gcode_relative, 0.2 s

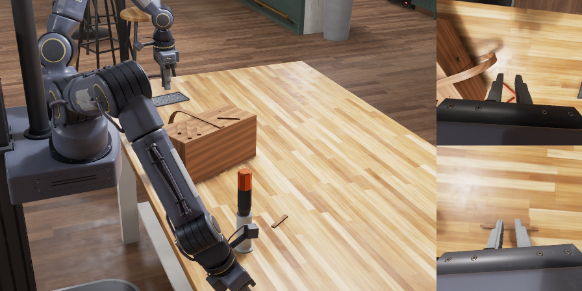R 317 -673 813, 50 1 -87, 15 -99 7, 20. L 394 228 972, 1 0 -100, 0 100 0, 20. Base. Camera -92 -1621 1673, 30 85 -44, 94 -34 -1

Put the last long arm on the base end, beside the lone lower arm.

T1 G91 G1 X-0.8 Y4.3 Z-1.5 A-5.6 B5.9 C12.5 S20.3
